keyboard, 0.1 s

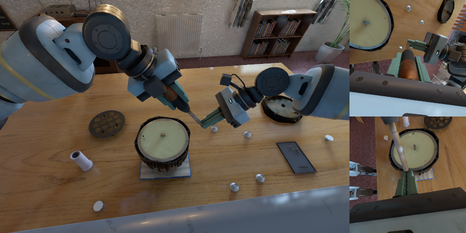R 97 375 296, -70 71 -9, -12 1 99, 2. L 9 266 284, 57 82 8, 81 -57 10, 31. Base. Camera 628, 0 75 66, 100 0 0

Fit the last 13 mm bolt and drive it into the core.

R> r1 x2 L> x31
